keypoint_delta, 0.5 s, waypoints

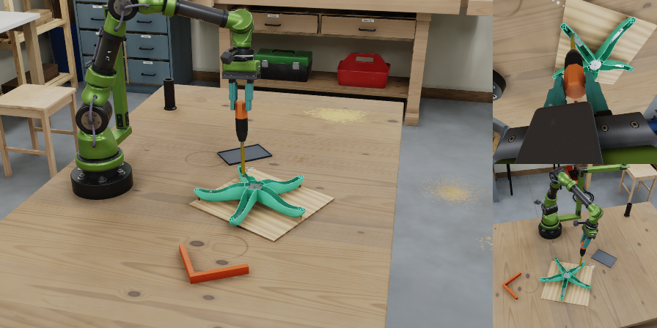R -18 579 1558, -2 97 -24, 97 -4 -25, 31. Camera 809, 0 44 90, 100 1 0

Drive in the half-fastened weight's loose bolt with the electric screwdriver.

R508499470504501520484506525
